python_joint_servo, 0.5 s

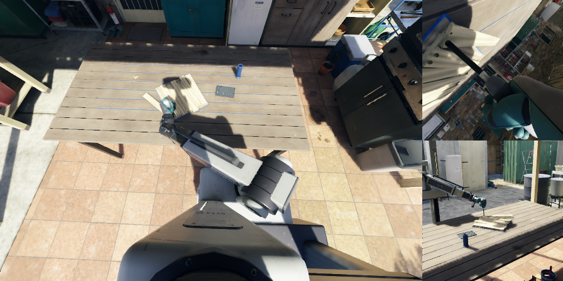R joints -56 65 78 -105 -50 24, 557 422 157, 88 -47 -3, 46 88 -12, 0, tips 36 63 103, 19 31 73, 6 29 74, -8 25 71, -20 29 72. Torso joints 690. Base. Camera 9 174 884, 36 1 -93, 3 -100 0
arm.servo_j([-0.978, 1.129, 0.078, -1.841, -0.864, 0.424])
arm.gripper.move(0.000)
arm.move_thumb(0.036, 0.063, 0.103)
arm.move_index(0.019, 0.031, 0.073)
arm.move_middle(0.006, 0.029, 0.074)
arm.move_ring(-0.008, 0.025, 0.071)
arm.move_little(-0.020, 0.029, 0.072)
torso.move(0.690)
base.move(0.000, 0.000, 0.000)

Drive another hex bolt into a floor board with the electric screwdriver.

arm.servo_j([-0.980, 1.128, 0.077, -1.846, -0.863, 0.430])
arm.move_thumb(0.034, 0.064, 0.102)
arm.move_index(0.020, 0.030, 0.063)
arm.move_middle(0.005, 0.030, 0.070)
arm.move_ring(-0.009, 0.028, 0.055)
arm.move_little(-0.016, 0.027, 0.048)
